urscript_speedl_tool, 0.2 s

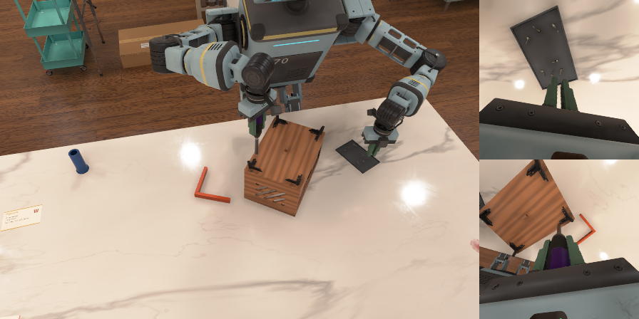R 47 764 773, 1 100 0, -70 1 -72, 29. L 493 1022 897, -3 100 1, 100 3 3, 8. Base. Camera 1082, -1 76 65, 100 1 0

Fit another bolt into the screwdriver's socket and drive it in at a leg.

speedl(in_tool([0.003, 0.022, 0.030, 0.00, 0.00, 0.00]), a=5) # right
rq_move(254) # right
speedl(in_tool([-0.003, 0.009, 0.005, -0.11, 0.02, 0.09]), a=5) # left
rq_move(234) # left
set_base([0.000, 0.000, 0.00])
